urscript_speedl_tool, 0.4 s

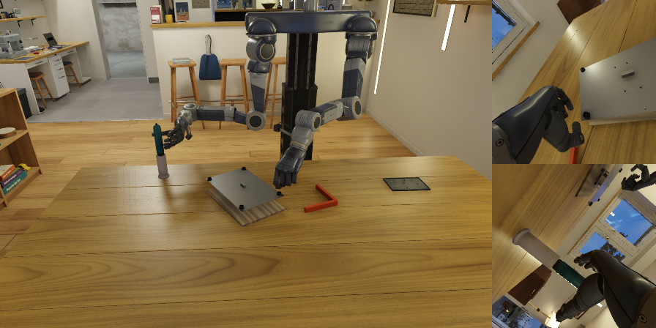R -359 522 1287, -80 9 -59, 59 14 -79, 96, tips 15 -12 123, 21 104 125, 4 106 126, -13 106 121, -27 102 104. L 121 583 1000, -1 100 1, 60 0 80, 14, tips 18 -26 106, 17 -68 108, 7 -44 74, -10 -40 66, -21 -39 60. Base. Camera 677, -1 44 90, 100 2 0

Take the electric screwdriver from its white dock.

speedl(in_tool([0.000, 0.019, 0.118, 0.00, 0.01, -0.01]), a=5) # right
rq_move(1) # right
set_thumb([0.000, 0.000, 0.000]) # right
set_index([0.000, 0.000, 0.000]) # right
set_middle([0.000, 0.000, 0.000]) # right
set_ring([0.000, 0.000, 0.000]) # right
set_little([0.000, 0.000, 0.000]) # right
speedl(in_tool([0.000, 0.000, 0.000, 0.00, 0.00, 0.00]), a=5) # left
rq_move(216) # left
set_thumb([0.000, 0.000, 0.000]) # left
set_index([0.000, 0.000, 0.000]) # left
set_middle([0.000, 0.000, 0.000]) # left
set_ring([0.000, 0.000, 0.000]) # left
set_little([0.000, 0.000, 0.000]) # left
set_base([0.000, 0.000, 0.000])
